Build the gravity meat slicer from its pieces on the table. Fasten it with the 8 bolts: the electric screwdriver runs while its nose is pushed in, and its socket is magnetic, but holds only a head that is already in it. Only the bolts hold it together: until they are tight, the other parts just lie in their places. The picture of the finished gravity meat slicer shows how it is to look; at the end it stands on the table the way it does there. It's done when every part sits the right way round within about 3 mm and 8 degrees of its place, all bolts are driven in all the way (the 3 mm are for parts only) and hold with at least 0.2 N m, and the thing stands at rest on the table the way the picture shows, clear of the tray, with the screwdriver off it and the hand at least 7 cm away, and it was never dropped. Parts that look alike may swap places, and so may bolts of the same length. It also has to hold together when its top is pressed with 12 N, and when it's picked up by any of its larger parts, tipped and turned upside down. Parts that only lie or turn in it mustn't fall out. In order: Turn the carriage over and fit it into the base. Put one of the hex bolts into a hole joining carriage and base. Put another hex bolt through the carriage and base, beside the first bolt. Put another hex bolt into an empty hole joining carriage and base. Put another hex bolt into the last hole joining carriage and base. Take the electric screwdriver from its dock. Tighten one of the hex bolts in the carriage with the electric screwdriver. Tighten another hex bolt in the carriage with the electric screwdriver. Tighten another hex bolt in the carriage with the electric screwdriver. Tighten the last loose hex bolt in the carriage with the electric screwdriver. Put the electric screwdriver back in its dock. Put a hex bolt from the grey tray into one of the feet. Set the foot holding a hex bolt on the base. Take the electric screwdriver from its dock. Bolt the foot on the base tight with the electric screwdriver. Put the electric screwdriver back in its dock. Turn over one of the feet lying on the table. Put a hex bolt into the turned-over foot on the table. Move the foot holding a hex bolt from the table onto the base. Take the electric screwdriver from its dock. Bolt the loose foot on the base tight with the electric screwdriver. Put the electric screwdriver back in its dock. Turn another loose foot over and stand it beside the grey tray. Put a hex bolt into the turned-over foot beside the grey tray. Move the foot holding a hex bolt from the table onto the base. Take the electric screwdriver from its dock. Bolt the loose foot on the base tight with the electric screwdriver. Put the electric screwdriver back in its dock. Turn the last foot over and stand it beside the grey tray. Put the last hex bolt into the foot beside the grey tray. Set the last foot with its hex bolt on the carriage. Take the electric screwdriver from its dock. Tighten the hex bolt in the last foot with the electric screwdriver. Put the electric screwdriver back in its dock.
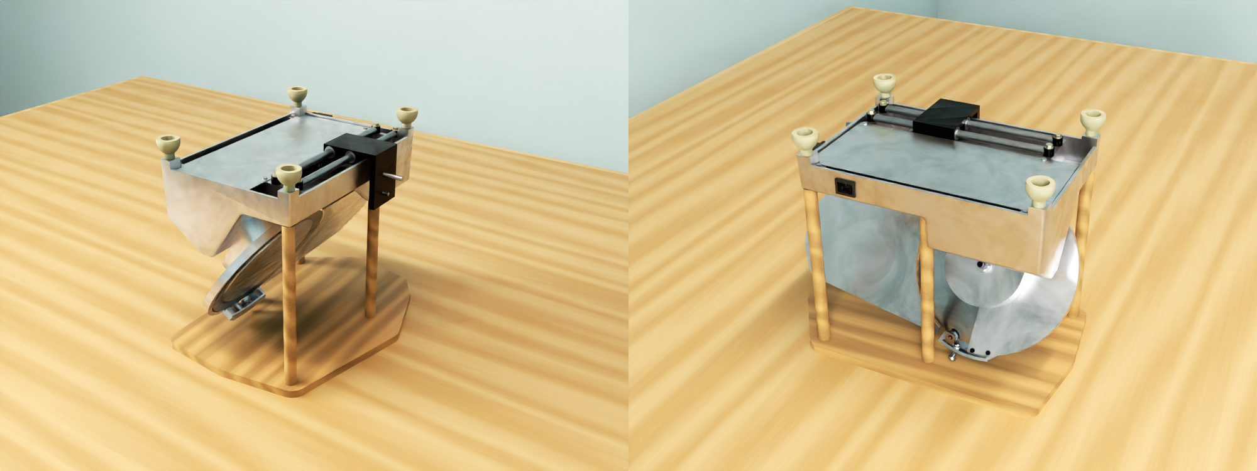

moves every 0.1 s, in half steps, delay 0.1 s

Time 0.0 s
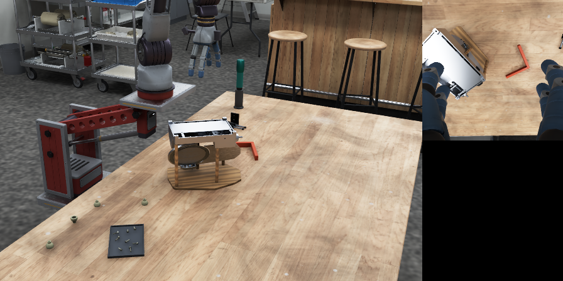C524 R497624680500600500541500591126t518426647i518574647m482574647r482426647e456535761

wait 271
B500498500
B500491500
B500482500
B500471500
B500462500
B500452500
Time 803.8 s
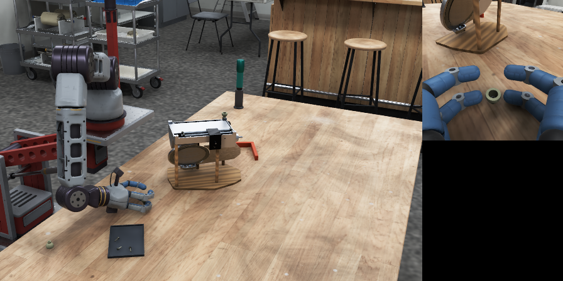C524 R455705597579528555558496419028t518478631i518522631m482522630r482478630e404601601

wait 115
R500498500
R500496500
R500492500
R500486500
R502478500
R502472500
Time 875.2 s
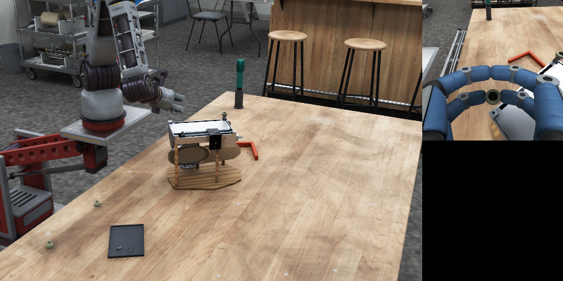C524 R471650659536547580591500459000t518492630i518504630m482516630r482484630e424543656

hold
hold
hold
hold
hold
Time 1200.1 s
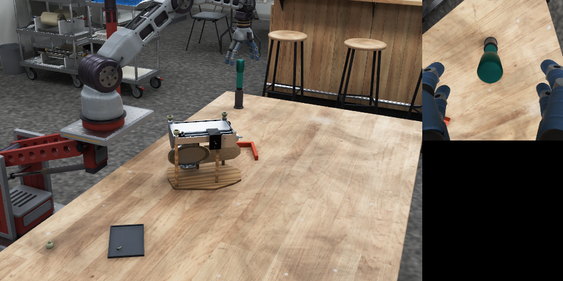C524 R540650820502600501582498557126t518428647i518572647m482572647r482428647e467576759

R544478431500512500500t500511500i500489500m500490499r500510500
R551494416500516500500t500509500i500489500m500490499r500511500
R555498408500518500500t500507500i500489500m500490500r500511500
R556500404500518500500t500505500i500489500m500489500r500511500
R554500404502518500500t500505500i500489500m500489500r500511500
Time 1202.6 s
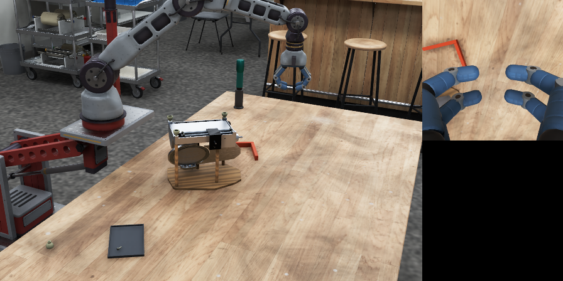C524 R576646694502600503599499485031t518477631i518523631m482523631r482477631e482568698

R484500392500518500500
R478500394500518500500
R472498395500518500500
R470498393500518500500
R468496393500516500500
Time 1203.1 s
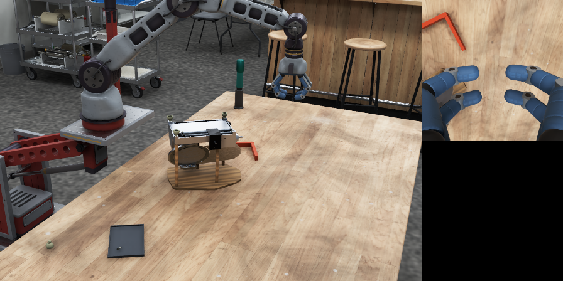C524 R571646664502600504595499468031t518477631i518523631m482523631r482477631e479566683

R466498395500516500500
R464498397500518500500
R462500399500518500500
R460498401500518500500
R456498402500518500500
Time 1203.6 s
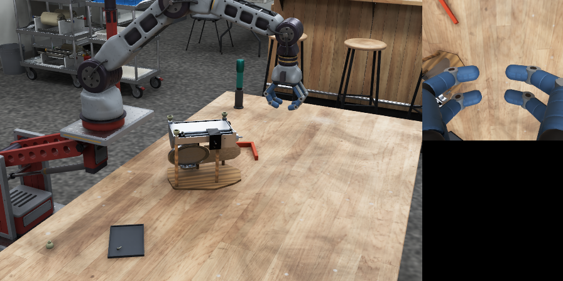C524 R563646640503600504590499455031t518477631i518523631m482523631r482477631e475566673

R454500402500518500500
R447502404500518500500
R445504405500518500500
R441502405500518500500
R439502407500518500500
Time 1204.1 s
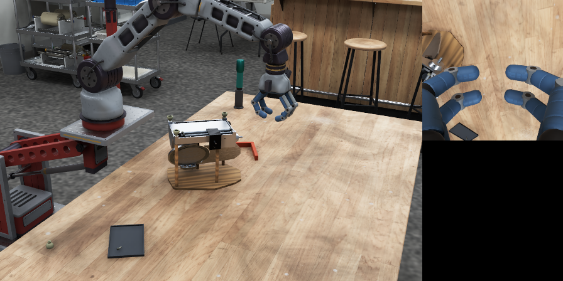C524 R549646613504600504580499441031t518477631i518523631m482523631r482477631e467565660

R433502410500518500500
R431500414500516500500
R429502414500516500500
R428500416500518500500
R426500418500518500500
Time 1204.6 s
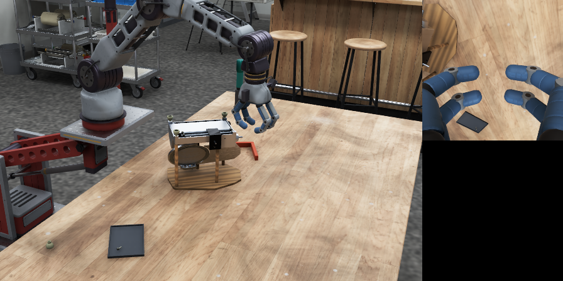C524 R533646593505600504572499430031t518477631i518523631m482523631r482477631e460564652

R424498422500518500500
R422500426500518500500
R417500429500518500500
R413500433500518500500
R411500435500518500500
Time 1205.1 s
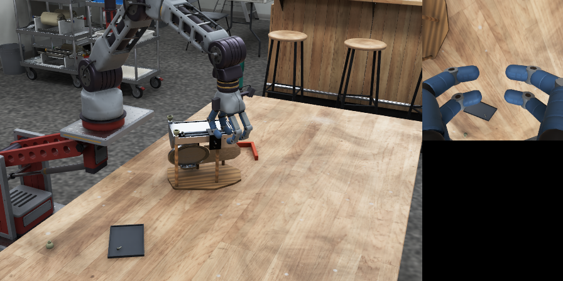C524 R513646574506600504560499420031t518477631i518523631m482523631r482477631e451563643

R413500439500518500500
R412500441500518500500
R408500447500518500500
R406504448500518500500
R405514452500518500500
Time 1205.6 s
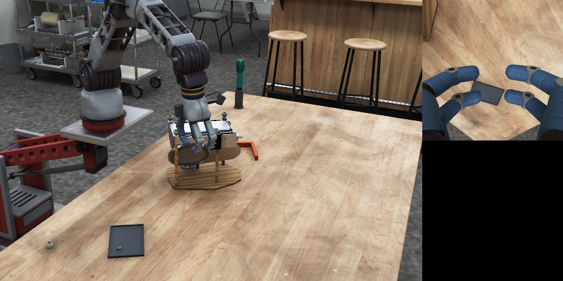C524 R488646558507600503545499411031t518477631i518523631m482523631r482477631e438562636

R407524453500518500500
R407532457500518500500
R405540460500518500500
R406546467500518500500
R408552469500518500500
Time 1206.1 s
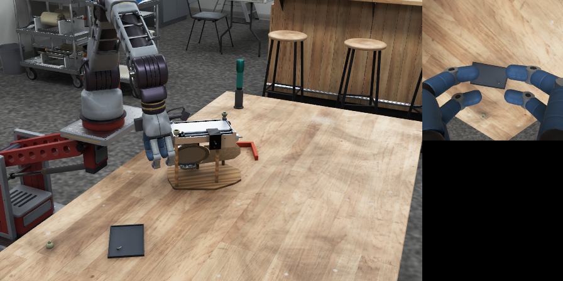C524 R464655547508600502530499405031t518477631i518523631m482523631r482477631e427563629

R412556471500518500500
R414560473500518500500
R416562475500518500500
R414562477500518500500
R411562481500518500500
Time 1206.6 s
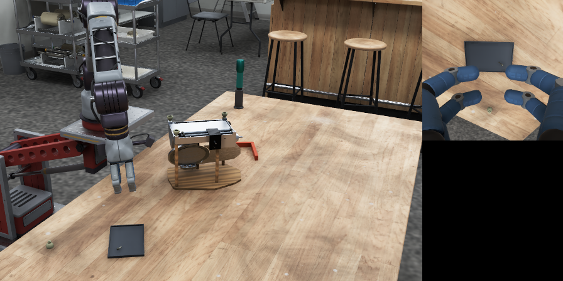C524 R443670540509600501515500401031t518477631i518523631m482523631r482477631e418567622

R411562487500518500500
R410564493500518500500
R410564493498518500500
R412568493500516500500
R426558494500514500500
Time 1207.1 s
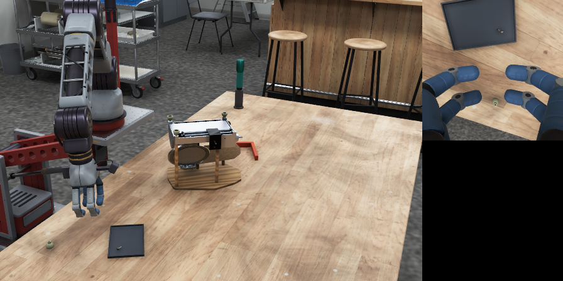C524 R422685537510600500500500400031t518477631i518523631m482523631r482477631e409571618

R458534497
R488510499498504500500
R500500500
hold
R498500500
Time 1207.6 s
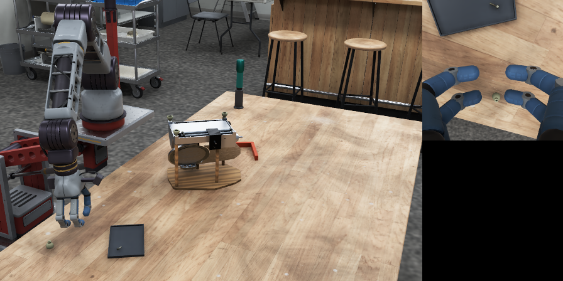C524 R414691537510599499495499400031t518477631i518523631m482523631r482477631e404574615

R474520498500504500500
R444542498500512500500
R430554496502514500500
R438546497500512500500
R454534496500508500500
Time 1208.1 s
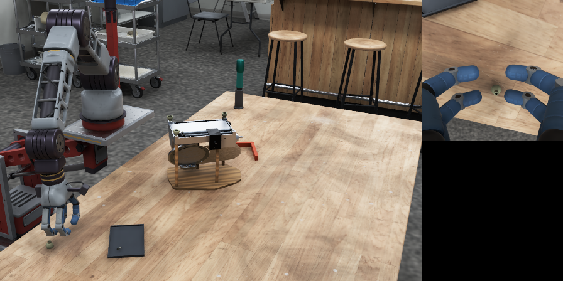C524 R403700536510599499487500401031t518477631i518523631m482523631r482477631e398579611

R470520498500506500500
R486510497
R494504500
hold
hold
hold
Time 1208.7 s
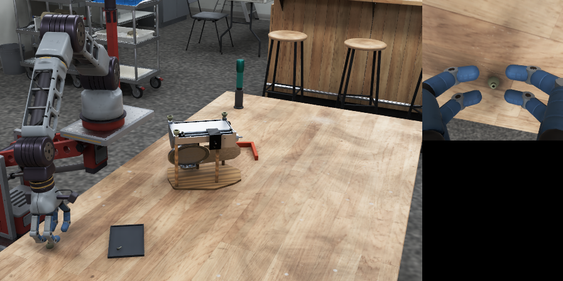C524 R399702535510599498485500401030t518477631i518523631m482523631r482477631e396581610

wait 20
Rt500501500i500499500m500499500r500501500
R500504500i500498499m500498499r500502499
R502510500t500504499i500494498m500494498r500506498
R502518500t500506497i500490496m500490496r500510496
R502524498t500506497i500490496m500490496r500510496
R500528498t500499501i500503502m500503502r500497502
R500528500
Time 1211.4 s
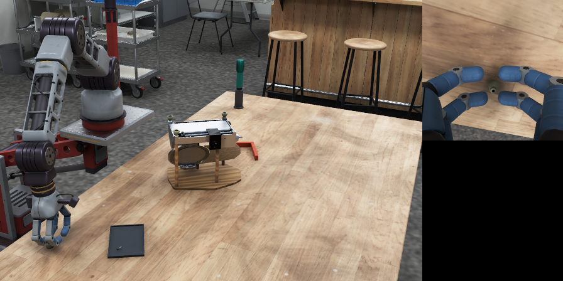C524 R399706535510599499485500401015t518483628i518514627m482513627r482487627e396583609

R500524500
R500516500t500498501i500503501
R500510500
R500506500
hold
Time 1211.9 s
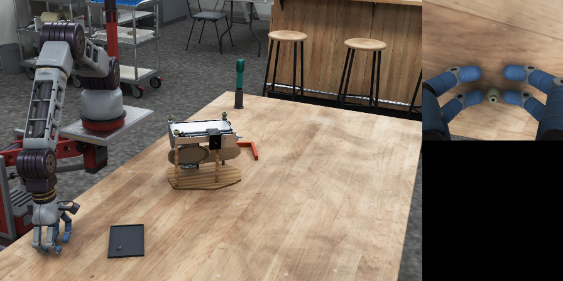C524 R399711535510599498485500401026t518479631i518521631m482521631r482479631e396586608

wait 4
Rt500505500i500497500m500496500r500504500
Rt500507500i500495500m500495500r500505500
Rm500495500r500505500
Ri500495500m500495500r500505500
Rt500502500i500495500m500495500r500505500
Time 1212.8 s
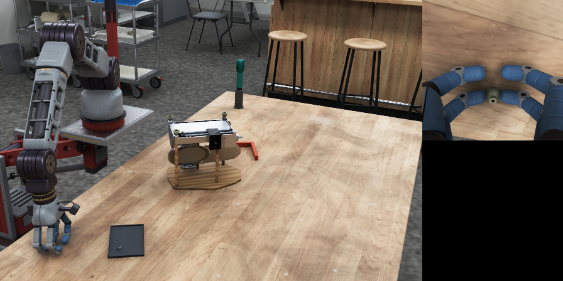C524 R399711535510599498485500401016t518485631i518517631m482517631r482483631e396587607

R500502500t500502500i500495500m500500499r500500499
Rt500503500i500495500m500500499r500500499
Rt500503500i500495500
Rt500504500i500495500
Rt500504500i500495500
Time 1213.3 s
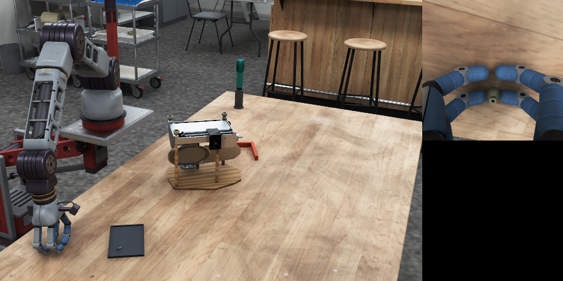C524 R399711535510599498485500401005t518489631i518510631m482516631r482484631e396587607

Rt500504500i500495500
Rt500503500
Rt500504500
Rt500500498i500498498m500498499r500502499
Rt500501498i500495497m500495498r500504498
hold
Rt500502498m500495498r500505498
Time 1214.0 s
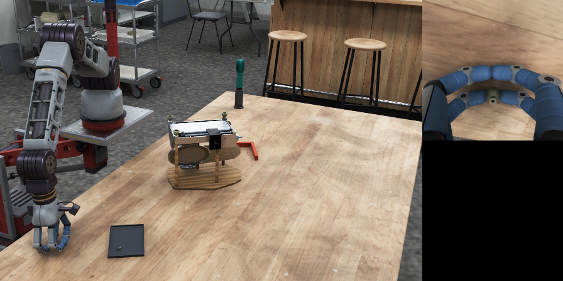C524 R399711535510599498485500401000t518492630i518505630m482515630r482484630e396587607

Ri500496498
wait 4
R500498500498500498500
R500494500498500494500
R500488498497500486500
R498486498496500474500
R496484500495500461500
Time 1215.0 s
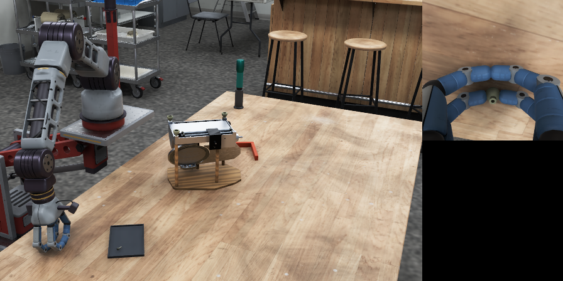C524 R399710535517599497485500401000t518492630i518505630m482515630r482484630e393586608

R496486502494500451500
R496488502490500447500
R494490502490502445500
R496492500490500445500
R494494500490500445500
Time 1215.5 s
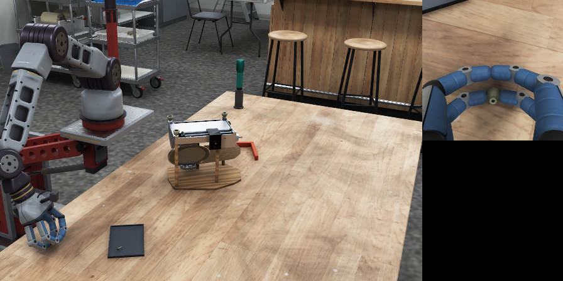C524 R399706535555583491484500401000t518492630i518505630m482515630r482485630e378591608

R494496502490500445500
R492496503490500445500
R492496501490500445500
R492496501490500445500
R492498501492500447500
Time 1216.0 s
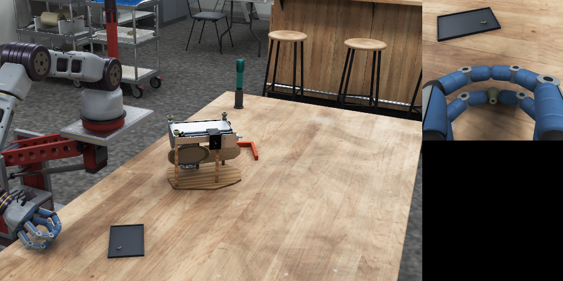C524 R399703535586548486484499401000t518492630i518505630m482515630r482485630e365607605

R494500504492500451500
R496500504495500463500
R496500502496500476500
hold
hold
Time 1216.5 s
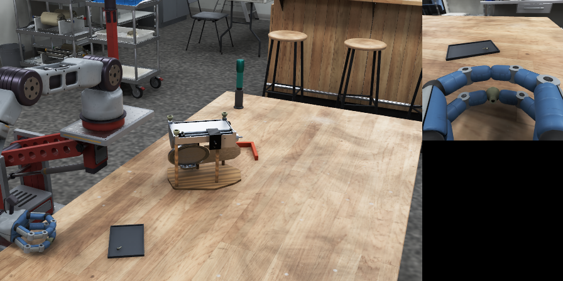C524 R397702535597518484484499401000t518492630i518505630m482515630r482485630e360621604

hold
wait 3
R500504500
R500506500
R500506500
R500506500
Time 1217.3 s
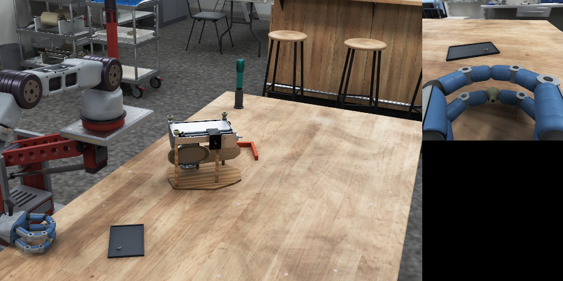C524 R397703535597518484484500401000t518492630i518505630m482515630r482485630e360622604

R500508500
R500508500
hold
R500504500
R500506500
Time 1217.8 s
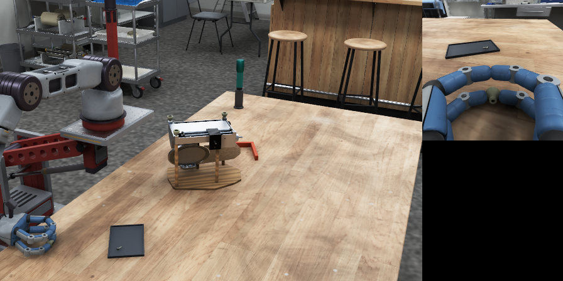C524 R397704535597518484484500401000t518492630i518505630m482515630r482485630e360623604

R500500500
hold
hold
hold
hold
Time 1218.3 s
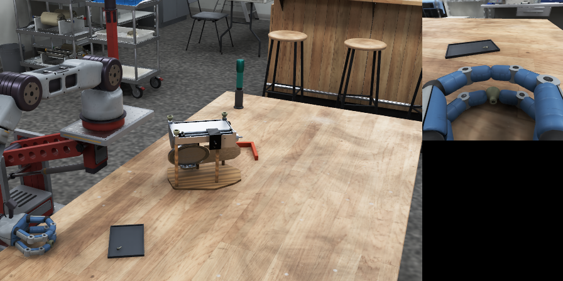C524 R397704535597518484484500401000t518492630i518505630m482515630r482485630e360623604

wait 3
Rt500501500i500499499m500497499r500503499
Rt500494501i500507500m500502500r500498500
Rt500487501i500516500m500506500r500494500
Rt500485501i500517500m500507500r500493500
Rt500490501m500506500r500494500
Rt500496500
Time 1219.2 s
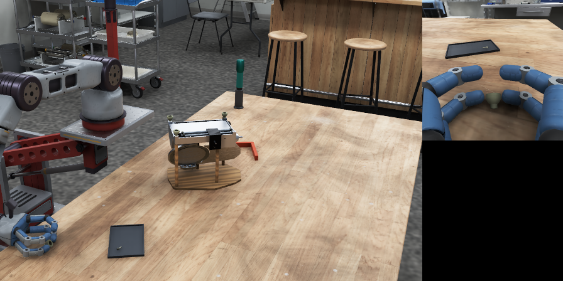C524 R397704535597518484484500401026t518478631i518520630m482521630r482479630e360623604

hold
Rt500500499
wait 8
R500496500
R502492500502500504500
R500486500503500514500
R500482500504500526500
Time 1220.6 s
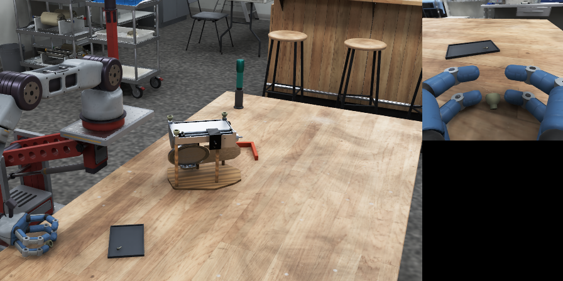C524 R397704535597518484484500401030t518477631i518523630m482523630r482477630e360622604

R500482500507500541500
R502488500510500553500
R502492500511500561500
R504498500511500563500
R506502498511500565500
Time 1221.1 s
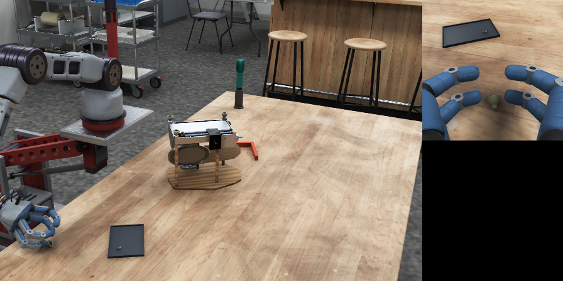C524 R397702535581557487484500401030t518477631i518523630m482523630r482477630e370597608

R508506499511498565500
R508506499511498563500
R508508499511500563500
R506508498509500561500
R504508498510500555500
